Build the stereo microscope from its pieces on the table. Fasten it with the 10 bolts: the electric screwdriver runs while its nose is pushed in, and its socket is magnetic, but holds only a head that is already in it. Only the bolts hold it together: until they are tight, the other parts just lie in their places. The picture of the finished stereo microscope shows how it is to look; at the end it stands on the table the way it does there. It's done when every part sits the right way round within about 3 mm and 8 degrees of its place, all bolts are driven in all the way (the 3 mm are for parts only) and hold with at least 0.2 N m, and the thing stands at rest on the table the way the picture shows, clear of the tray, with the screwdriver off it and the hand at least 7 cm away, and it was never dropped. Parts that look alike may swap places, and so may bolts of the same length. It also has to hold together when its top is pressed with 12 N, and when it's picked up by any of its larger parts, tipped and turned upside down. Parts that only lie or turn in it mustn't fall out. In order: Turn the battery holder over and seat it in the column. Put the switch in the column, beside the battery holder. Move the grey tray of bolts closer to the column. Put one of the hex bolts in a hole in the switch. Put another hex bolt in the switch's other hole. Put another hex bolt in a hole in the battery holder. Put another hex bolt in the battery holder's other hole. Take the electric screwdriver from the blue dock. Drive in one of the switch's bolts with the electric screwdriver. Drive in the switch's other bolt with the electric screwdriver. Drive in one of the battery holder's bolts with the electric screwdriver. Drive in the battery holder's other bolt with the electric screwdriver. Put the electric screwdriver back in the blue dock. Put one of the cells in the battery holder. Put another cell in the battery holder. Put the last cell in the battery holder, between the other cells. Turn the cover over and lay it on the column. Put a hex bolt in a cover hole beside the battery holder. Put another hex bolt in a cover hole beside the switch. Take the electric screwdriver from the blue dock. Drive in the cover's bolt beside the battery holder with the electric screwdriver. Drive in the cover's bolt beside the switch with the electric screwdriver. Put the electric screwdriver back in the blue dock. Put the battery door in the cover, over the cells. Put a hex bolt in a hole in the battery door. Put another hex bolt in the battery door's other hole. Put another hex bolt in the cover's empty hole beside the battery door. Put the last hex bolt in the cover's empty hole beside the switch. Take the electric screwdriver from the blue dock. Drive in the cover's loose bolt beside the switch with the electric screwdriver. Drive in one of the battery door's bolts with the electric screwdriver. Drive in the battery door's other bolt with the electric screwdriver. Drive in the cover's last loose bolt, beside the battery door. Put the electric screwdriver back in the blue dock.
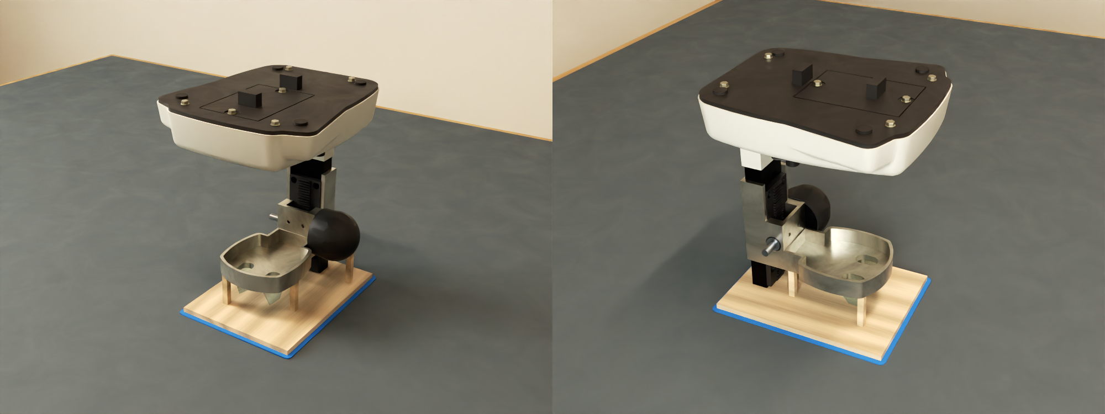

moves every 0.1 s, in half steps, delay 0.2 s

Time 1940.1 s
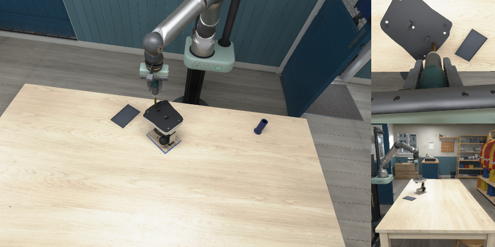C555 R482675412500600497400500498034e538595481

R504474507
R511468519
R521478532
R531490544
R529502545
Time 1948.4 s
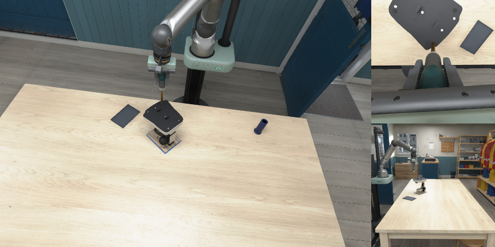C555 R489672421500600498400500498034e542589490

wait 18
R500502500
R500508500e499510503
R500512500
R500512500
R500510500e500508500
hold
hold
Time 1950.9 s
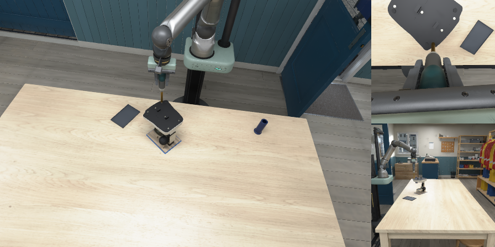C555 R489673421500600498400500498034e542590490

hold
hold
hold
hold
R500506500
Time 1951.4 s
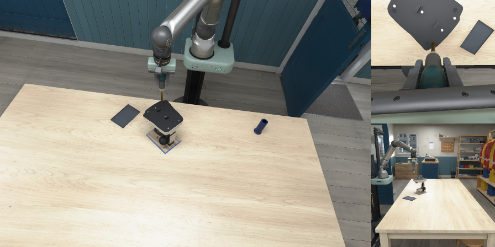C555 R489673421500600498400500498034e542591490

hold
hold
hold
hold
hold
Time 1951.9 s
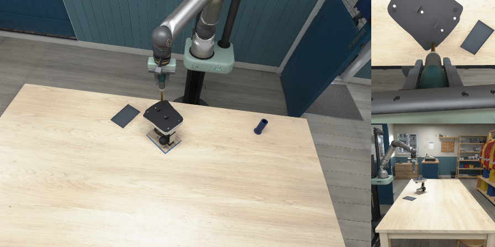C555 R489674421500600498400500498034e542591490

hold
hold
hold
hold
hold
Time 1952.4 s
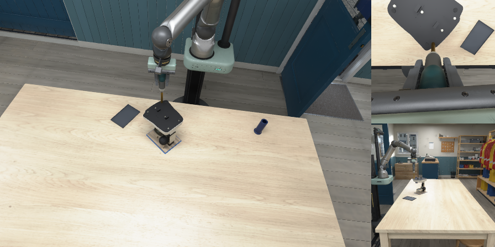C555 R489674421500600498400500498034e542591490

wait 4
R500506500
R500510500
R500512500
R500512500
hold
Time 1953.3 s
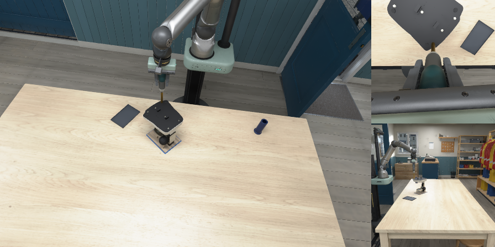C555 R489674421500600497400500498034e542591490

R500512500
hold
R502514499
hold
R500514500
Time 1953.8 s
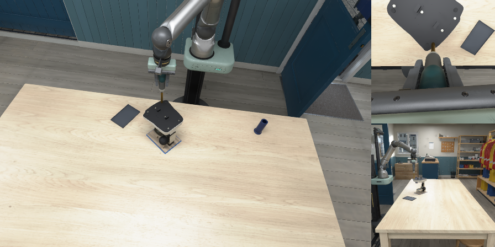C555 R489674421500600497400500498034e542591490

R500516500
hold
hold
R500514500
hold
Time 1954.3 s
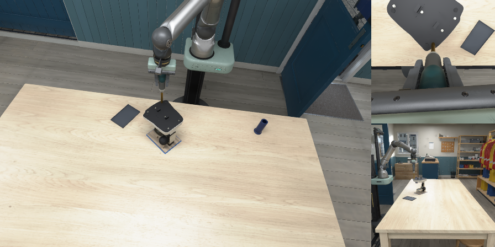C555 R489675421500600497400500498034e542591490

hold
hold
hold
hold
hold
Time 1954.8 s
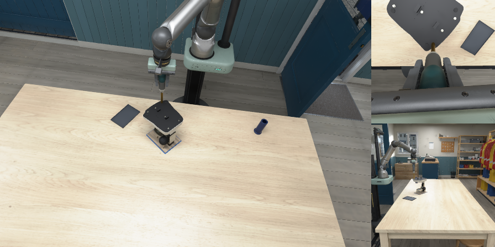C555 R489675421500600497400500498034e542591490

R502514499
hold
hold
R500514500
hold
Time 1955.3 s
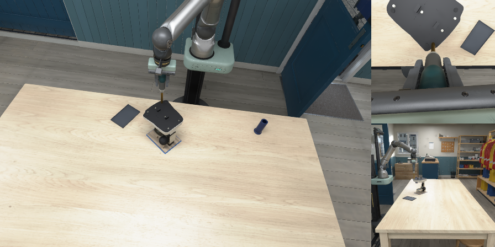C555 R489675421500600498400500498034e542591490

hold
hold
R500514500
hold
hold
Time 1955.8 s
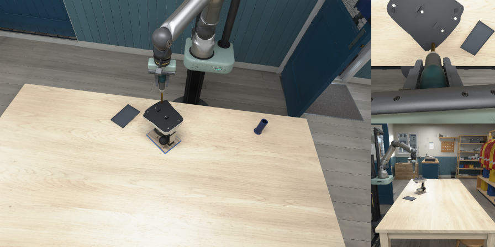C555 R489675421500600497400500497034e542591490

hold
hold
hold
hold
hold
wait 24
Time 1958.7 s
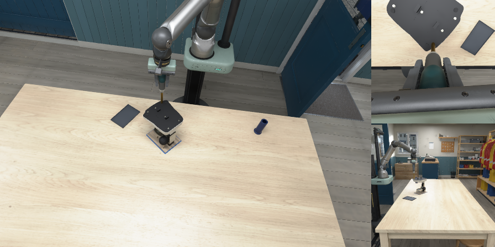C555 R489675421500600497400500498034e542591490

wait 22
R500512500
R500510500
R500504500
R500498500
R500488500
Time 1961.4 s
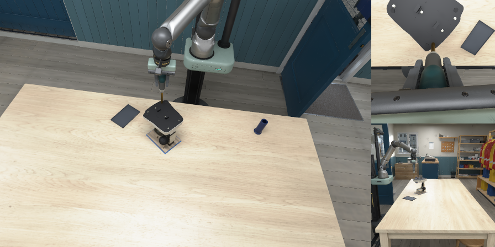C555 R489675421500600497400500498034e542591490

R500482500
R500478500
R500482500
R502488499500498500500
R507488500500492500500
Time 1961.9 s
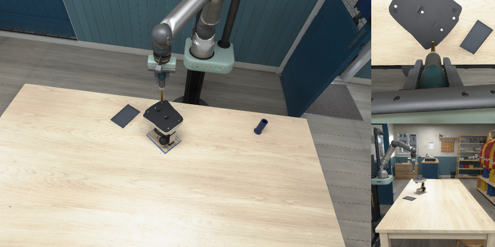C555 R489671421500600497400500498034e542590491

R523478500500480500500
R541468499500466500500
R564466499500450500500
R586472500500440500500
R598480500500436500500
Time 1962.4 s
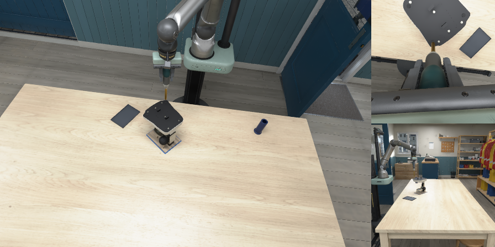C555 R496665421501600497402500478034e543588495

R603486501500434500500
R605494500501434502500
R605500500500434500500
R602504500500436500500
R600504501500436500500
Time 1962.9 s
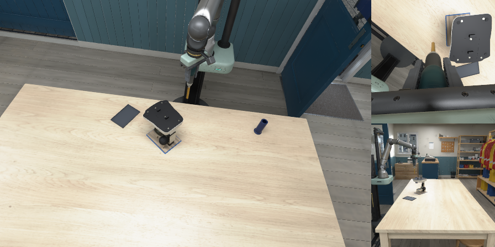C555 R527662421501600498439499421034e549583507

R603506501502436499500
R600506501502436499500
R599508499500436500500
R599510499500436500500
R599514499500436500500
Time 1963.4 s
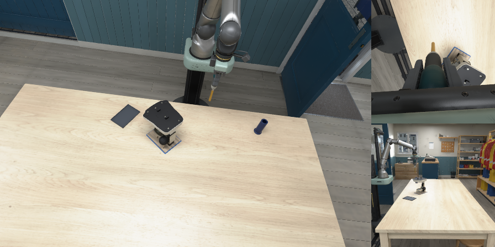C555 R552663421501600500491500400034e552582509

R599516499500436500500
R600516501500436500500
R602516500502436499500
R602516500502436499500
R600520501500434500500
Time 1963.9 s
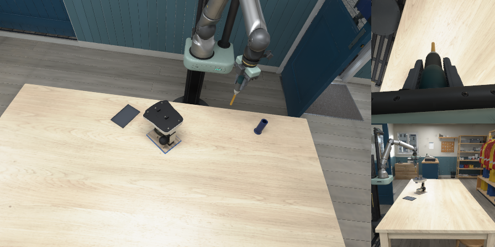C555 R579668421501600501551501414034e558584506

R599522502499434498500
R596524501499436498500
R593528500500438500500
R593530500500438500500
R589536501502438499500
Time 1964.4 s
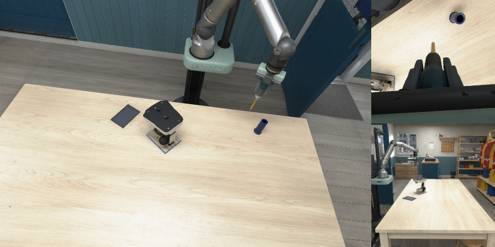C555 R609675422500600502594501466034e569590497

R584542501502438499500
R573550501499444498500
R557552501499452498500
R532546499500466500500
R514536501500482500500
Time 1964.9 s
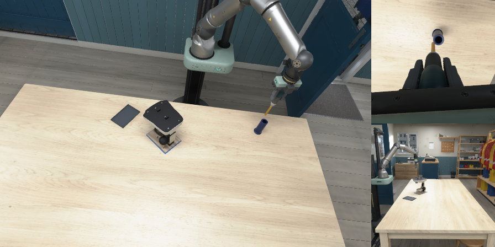C555 R629686422499600502599501517034e577598490

R504522500
R500510500
R498504501500500500500
hold
hold
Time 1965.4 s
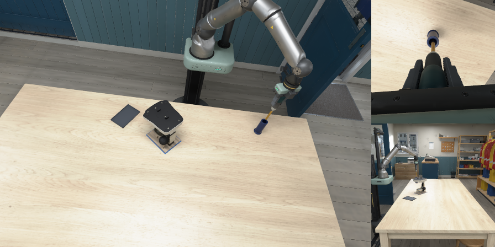C555 R632694422499600502596501529034e580602486

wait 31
R500500500
R500506500
R501520497
R501536497
R501550497
R499556498
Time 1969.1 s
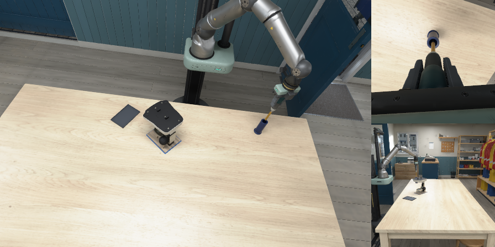C555 R632696421499600502596501529034e580602485

R500560500
R500558500
R500554500
R500548500
R501538502
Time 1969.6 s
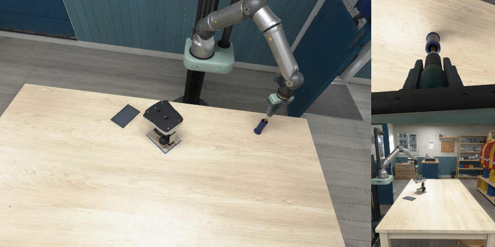C555 R632712421498600502596501529034e583608481

R501528502
R501518502
R500512500
R500506500
hold
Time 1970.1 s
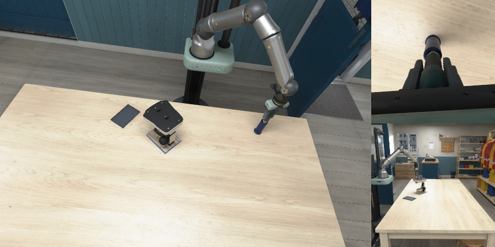C555 R632722421499600502596501529034e585612478

hold
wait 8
R501502502499500498524
hold
R502500499
hold
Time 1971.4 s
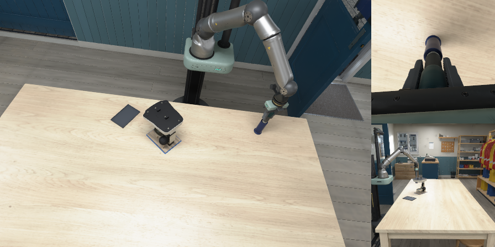C555 R632723421498600502596501529036e586613477

hold
hold
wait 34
R500492500
R501480502
R501456502
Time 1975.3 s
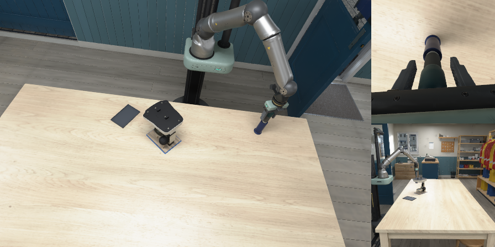C555 R632723421499600502596500529058e585613477

R500434500
R497424499
R500426500
R500446500
R500468500
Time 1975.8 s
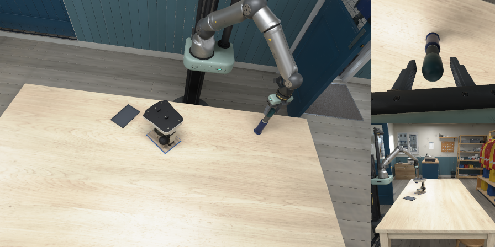C555 R632710421499600502596500529058e582607482

R499486498
hold
hold
hold
hold
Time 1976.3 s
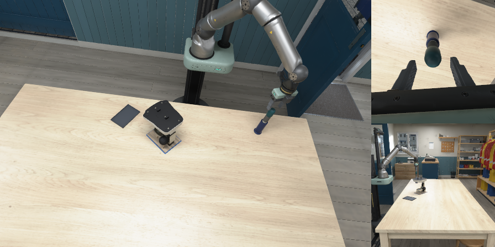C555 R632701421499600502596500529058e581604484

hold
hold
hold
hold
hold
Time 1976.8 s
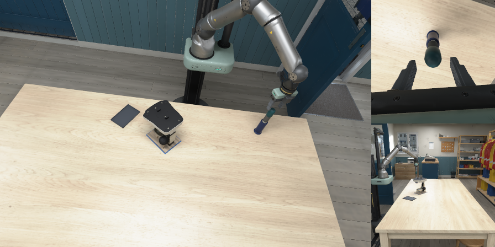C555 R632701421499600502596500529058e581604484

hold
hold
hold
hold
hold
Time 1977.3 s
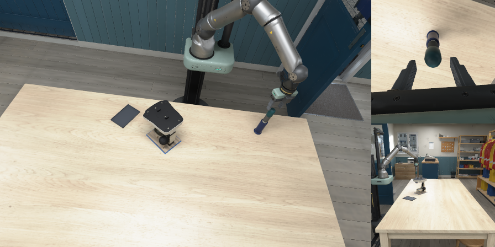C555 R632701421499600502596500529058e581604484

done
